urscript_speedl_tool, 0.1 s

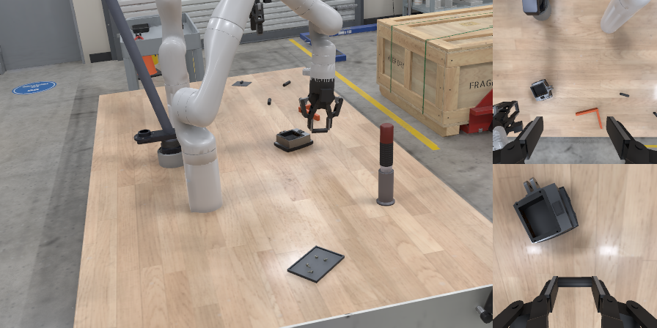R 173 649 1691, -9 99 -6, 98 10 17, 48. L 1 393 1941, 0 100 0, -20 0 98, 85. Camera 753, -4 41 91, 100 9 0

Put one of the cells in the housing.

speedl(in_tool([0.177, -0.110, 0.023, 0.17, -0.06, -0.84]), a=5) # right
rq_move(128) # right
speedl(in_tool([0.000, 0.000, 0.000, 0.00, 0.00, 0.00]), a=5) # left
rq_move(0) # left
